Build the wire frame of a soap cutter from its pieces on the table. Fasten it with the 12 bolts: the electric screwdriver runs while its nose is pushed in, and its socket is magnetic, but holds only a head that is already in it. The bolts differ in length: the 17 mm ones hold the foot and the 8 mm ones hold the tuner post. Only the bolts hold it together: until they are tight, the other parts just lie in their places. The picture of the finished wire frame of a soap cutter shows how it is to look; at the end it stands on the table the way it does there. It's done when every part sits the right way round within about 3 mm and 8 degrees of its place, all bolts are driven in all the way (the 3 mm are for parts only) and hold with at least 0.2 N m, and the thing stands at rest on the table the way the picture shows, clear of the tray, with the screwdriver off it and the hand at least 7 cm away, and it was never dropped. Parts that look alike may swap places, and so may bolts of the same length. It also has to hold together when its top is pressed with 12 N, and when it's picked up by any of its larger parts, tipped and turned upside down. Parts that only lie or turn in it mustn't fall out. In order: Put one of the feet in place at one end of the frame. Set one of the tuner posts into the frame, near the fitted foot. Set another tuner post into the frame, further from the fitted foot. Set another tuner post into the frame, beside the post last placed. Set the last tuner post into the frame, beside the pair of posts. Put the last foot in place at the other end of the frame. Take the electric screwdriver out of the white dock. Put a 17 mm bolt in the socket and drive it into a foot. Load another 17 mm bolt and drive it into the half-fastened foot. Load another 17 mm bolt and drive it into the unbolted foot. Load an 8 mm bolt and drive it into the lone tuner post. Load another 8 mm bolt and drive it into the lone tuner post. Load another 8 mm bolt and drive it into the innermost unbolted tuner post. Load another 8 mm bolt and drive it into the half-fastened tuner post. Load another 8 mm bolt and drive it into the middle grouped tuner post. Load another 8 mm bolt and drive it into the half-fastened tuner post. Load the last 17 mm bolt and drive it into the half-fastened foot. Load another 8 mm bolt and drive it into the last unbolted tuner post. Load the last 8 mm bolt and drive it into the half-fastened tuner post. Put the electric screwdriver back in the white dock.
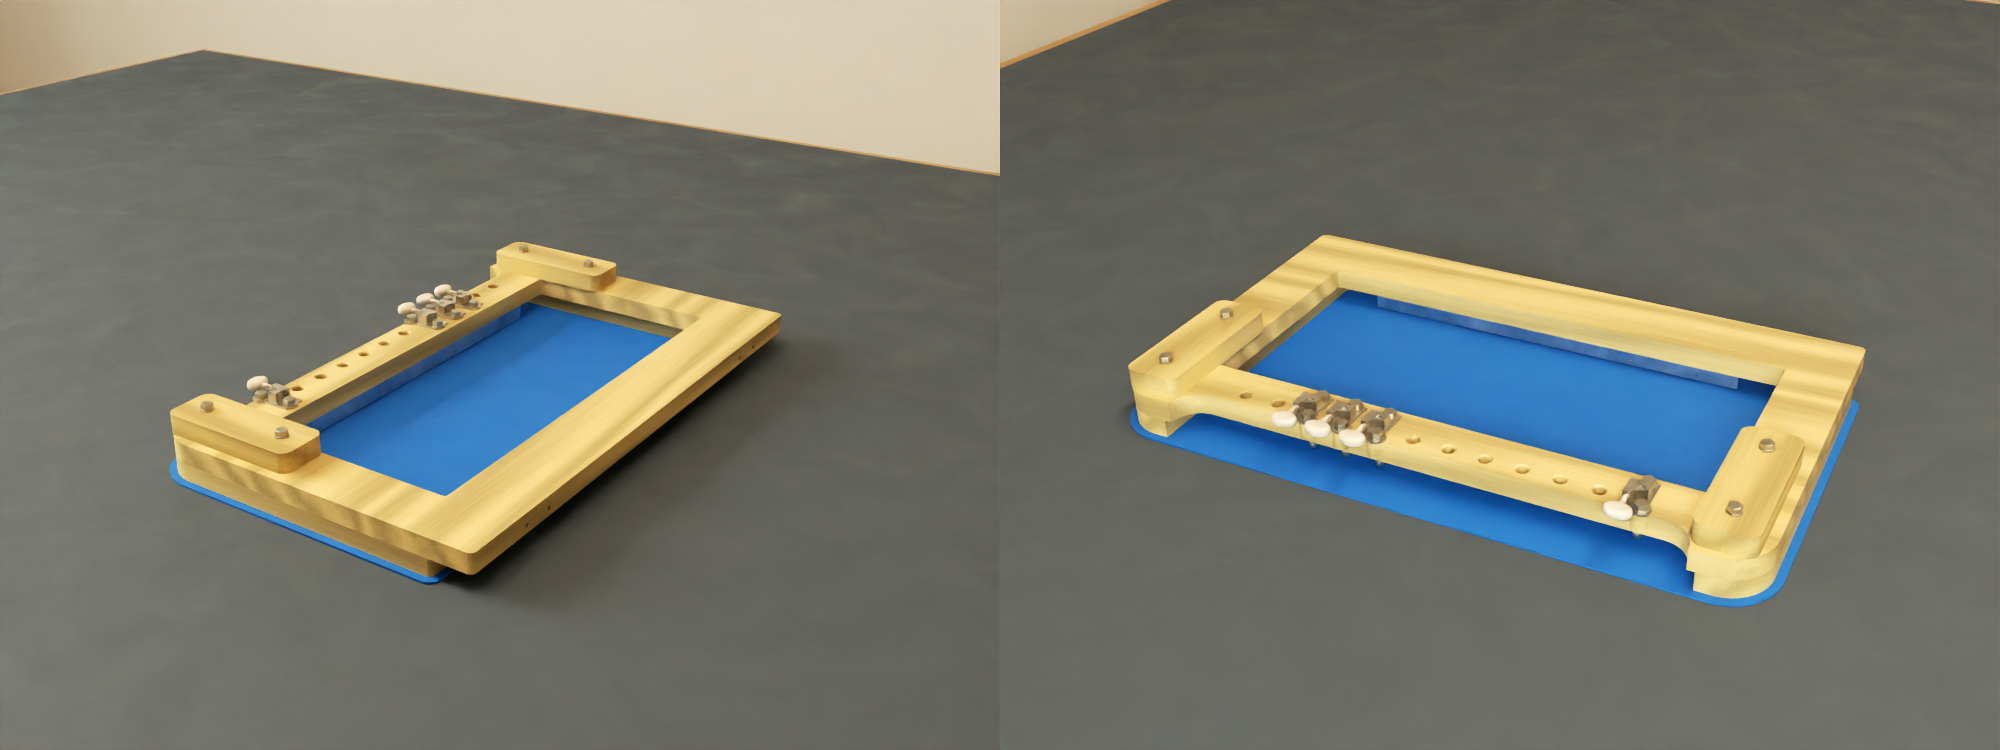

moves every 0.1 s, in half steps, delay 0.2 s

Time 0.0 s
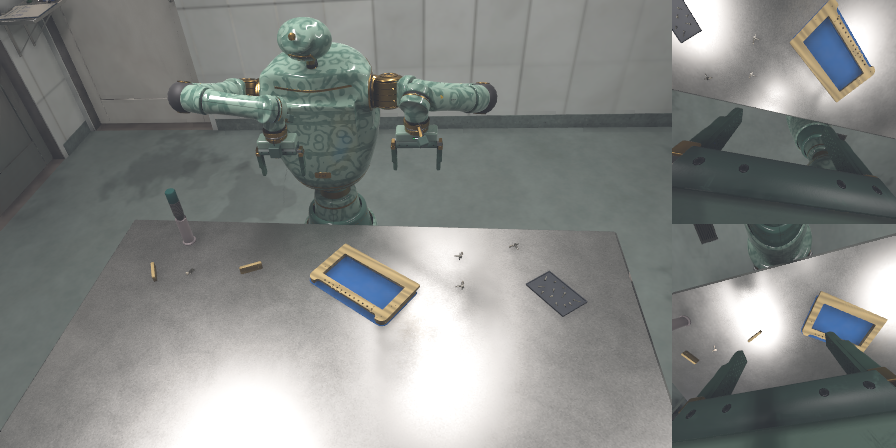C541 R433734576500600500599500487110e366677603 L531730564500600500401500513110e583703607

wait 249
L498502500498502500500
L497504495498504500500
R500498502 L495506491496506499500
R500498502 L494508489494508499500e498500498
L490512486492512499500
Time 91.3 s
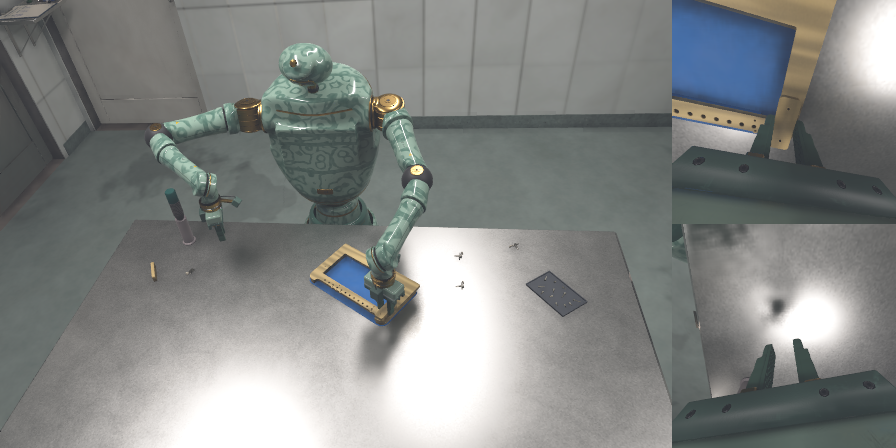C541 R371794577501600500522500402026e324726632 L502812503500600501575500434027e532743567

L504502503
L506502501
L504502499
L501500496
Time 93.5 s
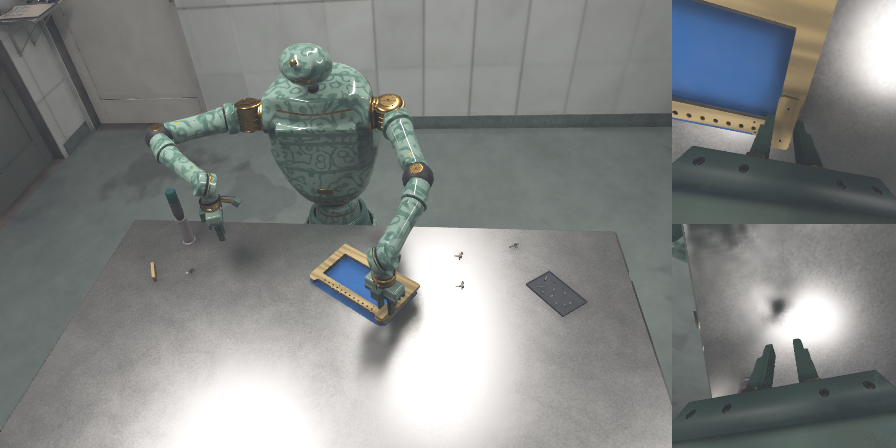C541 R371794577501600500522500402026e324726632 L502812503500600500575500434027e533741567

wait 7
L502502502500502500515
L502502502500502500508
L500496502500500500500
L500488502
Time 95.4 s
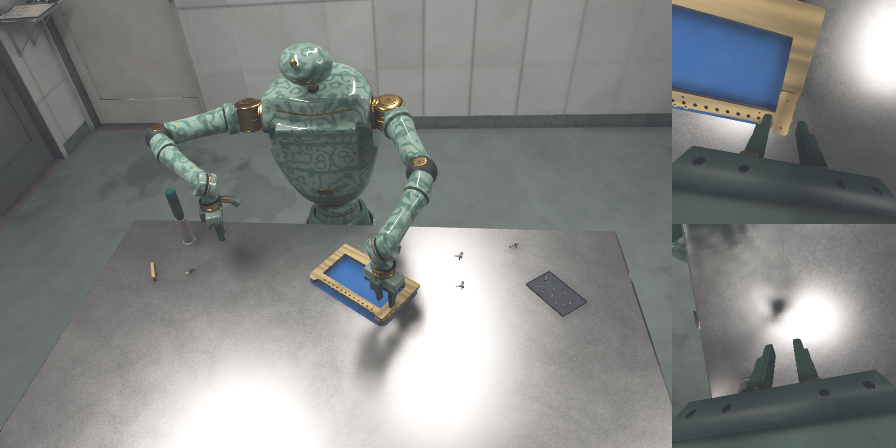C541 R371794577501600500522500402026e324726632 L502802503500600500575500434035e535735567

hold
L500498502
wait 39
L500498500500500500512
L508500503500504500500
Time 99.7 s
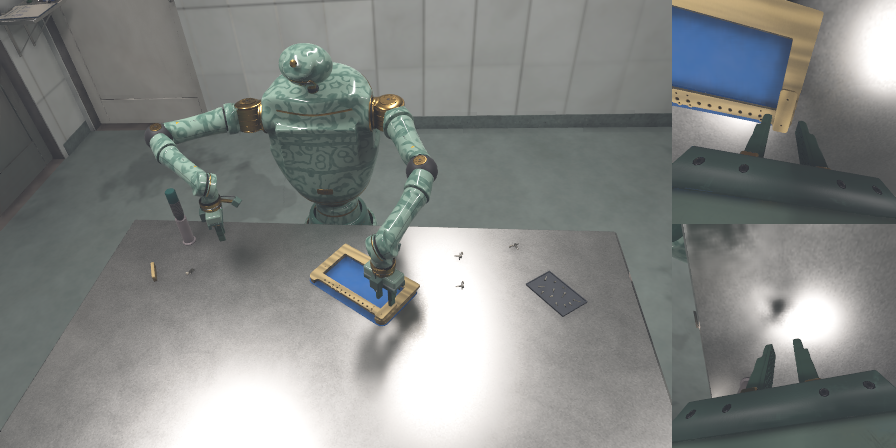C541 R371794577501600500522500402026e324726632 L502801503500600500575500434035e535735567

L517500509500508500500
L532502514500514500500
L548502518500522500500
L566504528500530500500
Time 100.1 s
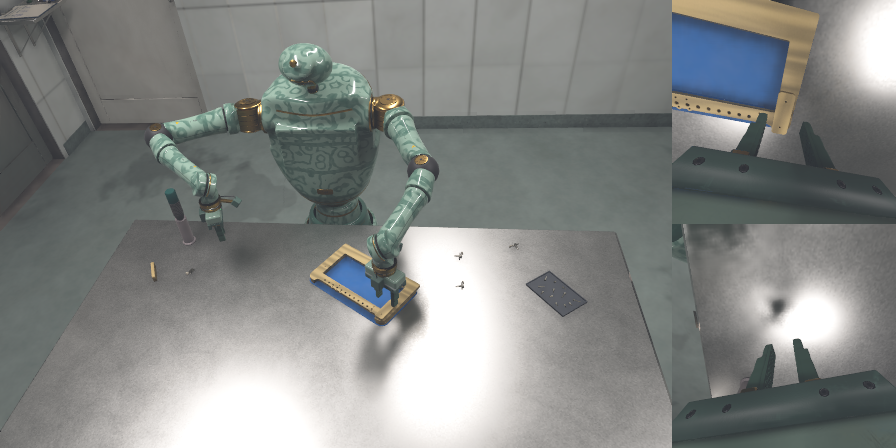C541 R371794577501600500522500402026e324726632 L504801504500600500573500431047e537735567

L579506534500538500500
L589506537500542500500
L589506537500542500500
L589504537500542500500
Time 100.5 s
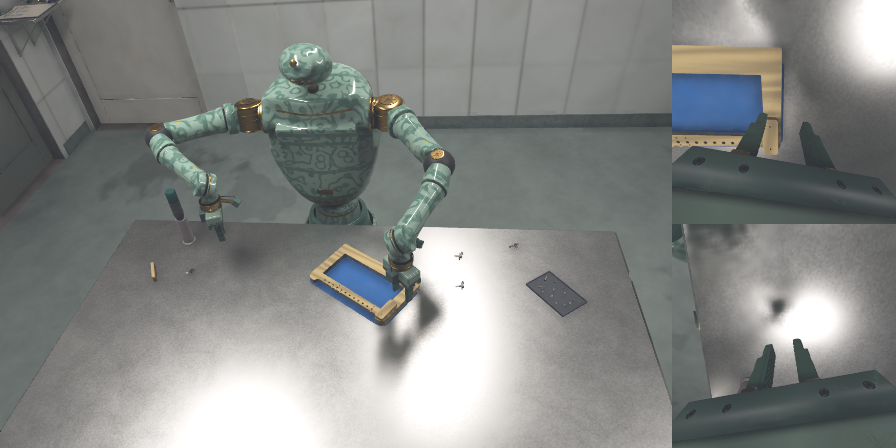C541 R371794577501600500522500402026e324726632 L517802509500600500556500417047e551734572

L591504538502542498500
L589504537502542498500
L585504537500542500500
L577504535500538500500
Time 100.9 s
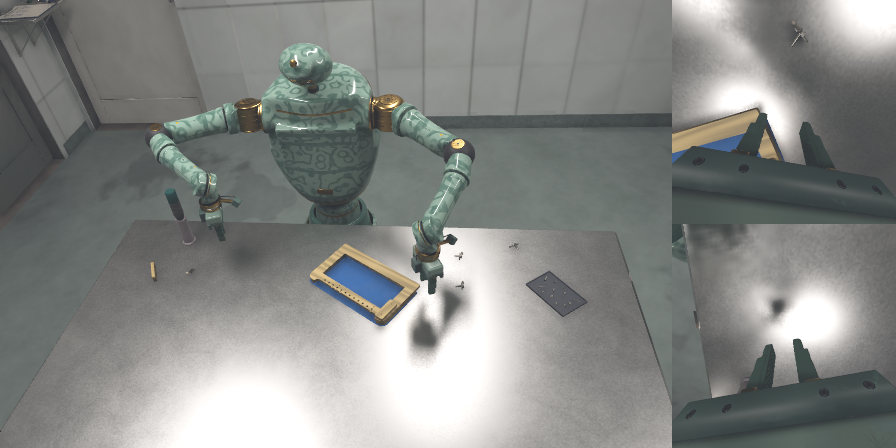C541 R371794577501600500522500402026e324726632 L536804517500600500527500404047e566732582

L568504532500532498500
L551502523500524498500
L536502514502516500500
L519502507502510500500
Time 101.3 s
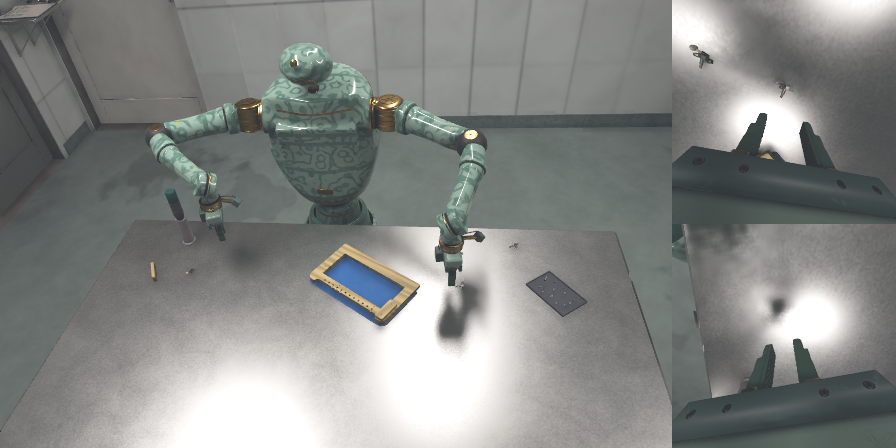C541 R371794577501600500522500402026e324726632 L555805526501600500497500400047e577732593

hold
hold
hold
hold
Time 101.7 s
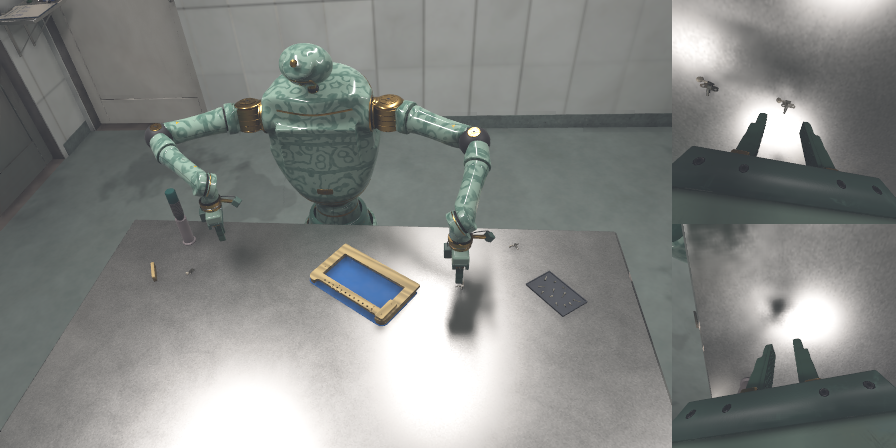C541 R371794577501600500522500402026e324726632 L558805527501600501490501400047e578732594

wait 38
L500502502500500500476
L500508502500502500500
L500516500500504500500
L498524500500506500500
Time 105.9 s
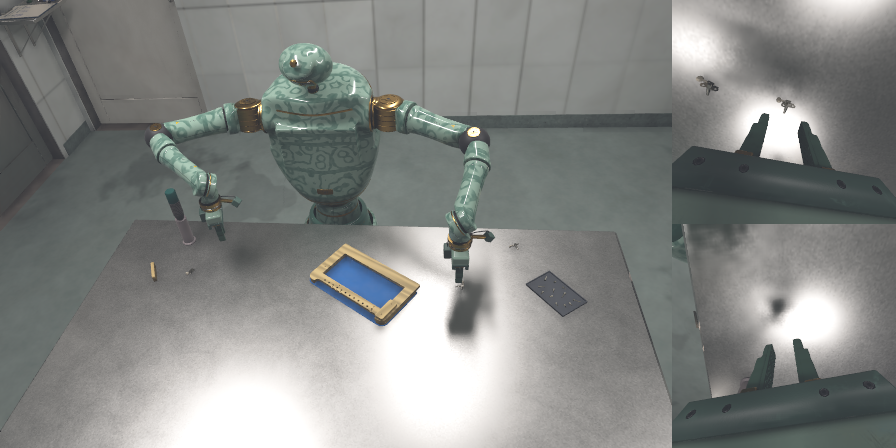C541 R371794577501600500522500402026e324726632 L558805527501600501490501400026e578732594

L498528500498506500500
L498530500498506500500
L498532502500506500500
L498526500
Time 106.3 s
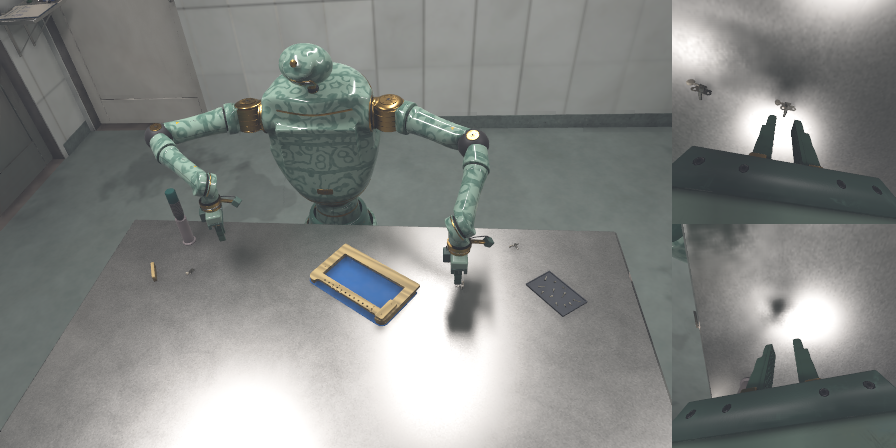C541 R371794577501600500522500402026e324726632 L558810527501600501487501401023e577734593

L500518500
L502512500
L500510502
hold
